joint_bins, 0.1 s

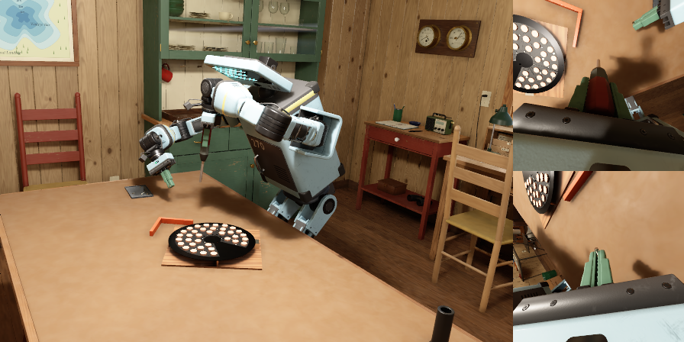R joints 86 43 -64 96 -76 73 3, 492 -120 89, -17 66 -74, 56 -55 -62, 2. L joints 132 30 -79 110 -73 94 50, 433 70 310, 4 -15 -99, -54 -83 10, 32. Torso joints 389. Base. Camera 1220 1587 719, -54 -79 -29, -84 54 6

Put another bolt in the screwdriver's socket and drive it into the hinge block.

121 125 132 132 130 122 103 0 127 126 127 129 127 126 132 0 128 128 128 128
